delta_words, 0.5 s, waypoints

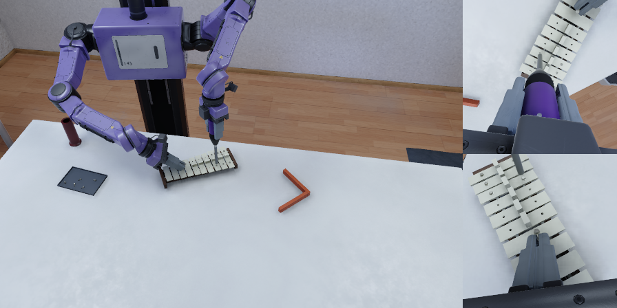R -191 992 906, 74 67 1, 2 -1 -100, 2. L -64 842 923, -1 100 -1, -59 0 81, 37. Base. Camera 1040, -1 72 70, 100 1 0

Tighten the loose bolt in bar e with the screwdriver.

R right 1 down 4 tipaway 0 close 2 L left 17 up 9 away 45 close 10 B500500500
